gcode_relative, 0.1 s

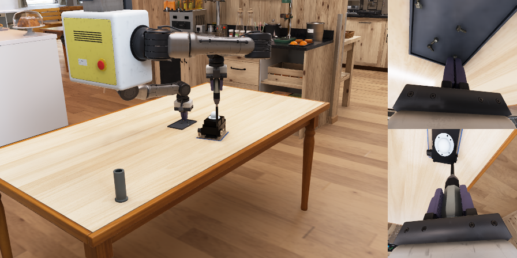R 469 -194 264, 1 0 -100, 56 -83 0, 30. L 619 122 18, 12 3 -99, -33 94 -1, 2. Base. Camera -1072 -1215 733, 75 57 -34, 59 -80 -3

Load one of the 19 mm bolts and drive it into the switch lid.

T1 G91 G1 X-0.2 Y-0.5 Z-2.7 A0.0 B0.0 C0.0 S0.0
T2 G91 G1 X0.0 Y0.0 Z0.0 A0.0 B0.0 C0.0 S0.1
